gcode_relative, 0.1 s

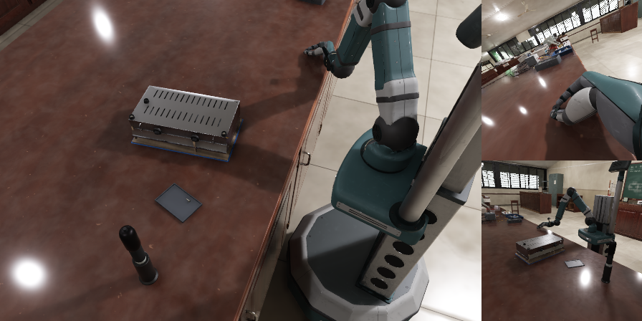R 492 -396 19, 89 -10 -44, -10 -99 0, 5, tips 16 30 124, 16 58 125, 7 44 67. Base. Camera 13 847 944, 34 -53 -78, -84 -53 -1

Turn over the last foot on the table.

G91 G1 X0.1 Y0.3 Z3.2 A-1.3 B3.0 C1.1 S0.0
